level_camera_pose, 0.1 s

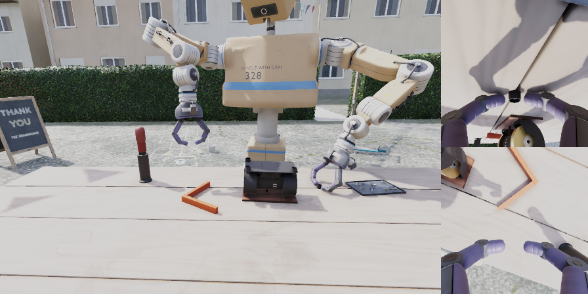R -105 223 781, 4 99 -13, -96 0 -28, 24, tips 0 -21 130, 0 20 131. L 326 364 722, -51 85 -15, 28 0 -96, 24, tips 0 21 130, 0 -20 130. Base. Camera 366, -1 28 96, 100 2 0
R474556445504599487404500472024t500500500i500500500 L581591430449585485528500404024t500500500i500500500 B500500500

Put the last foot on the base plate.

R474556445504599486404500472024t500501500i500499500 L581591430449585485528500404021t500496500i500502500
